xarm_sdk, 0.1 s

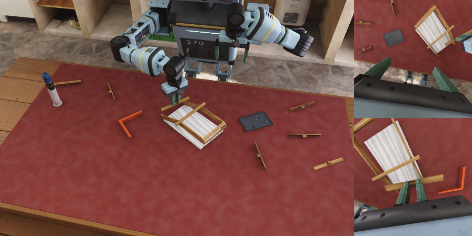R 510 -71 173, 0 0 -100, 69 -72 0, 17. L 402 158 378, -1 0 -100, -1 -100 0, 110. Base. Camera 1556 206 1241, -65 -17 -74, -22 97 -3
right.set_servo_cartesian([509.6, -71.0, 173.1, -179.8, 0.1, 43.7])
right.set_gripper_position(129)
left.set_servo_cartesian([402.1, 158.4, 377.9, -179.8, 0.8, -0.3])
left.set_gripper_position(850)
base.move(0.0, 0.0, 0.0)

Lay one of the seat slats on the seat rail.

right.set_servo_cartesian([503.2, -25.2, 163.1, -179.8, 0.1, 50.7])
right.set_gripper_position(71)
left.set_servo_cartesian([402.2, 158.5, 377.8, -179.8, 0.8, -0.3])
